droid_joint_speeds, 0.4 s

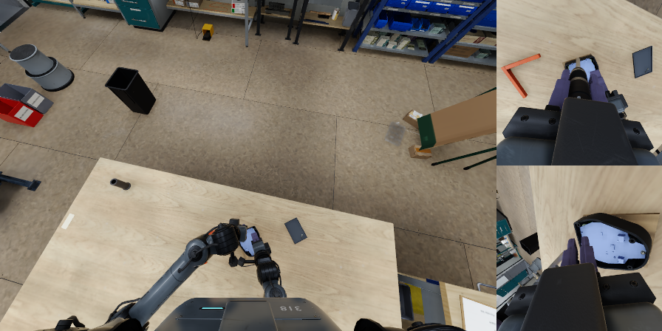R joints -43 6 -38 103 27 -22 78, 185 -31 92, 57 19 -80, -76 -25 -60, 9. L joints -18 19 -41 129 -25 -90 64, 225 42 228, 17 -13 -98, -10 -99 11, 31. Torso joints 623. Base. Head 0 69. Camera 216 0 970, 36 0 -93, 0 -100 0

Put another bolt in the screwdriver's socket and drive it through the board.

[0.07, -0.12, -0.09, -0.45, 0.08, 0.65, 0.02, 0.80, 0.19, -0.01, -0.28, -0.13, 0.01, -0.31, 0.29, 1.00, 0.000, 0.000, 0.000, 0.000, 0.00, 0.00]
